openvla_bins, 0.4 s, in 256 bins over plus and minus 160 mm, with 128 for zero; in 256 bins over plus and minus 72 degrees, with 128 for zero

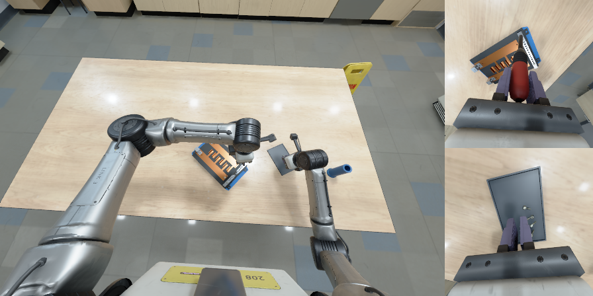R 312 56 720, -12 8 99, 92 -36 14, 9. L 69 28 567, 1 36 93, 11 93 -36, 30. Base. Camera 738, 0 -36 -93

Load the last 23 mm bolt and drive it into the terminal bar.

128 128 128 128 128 128 52 128 128 129 128 128 128 0 128 128 128
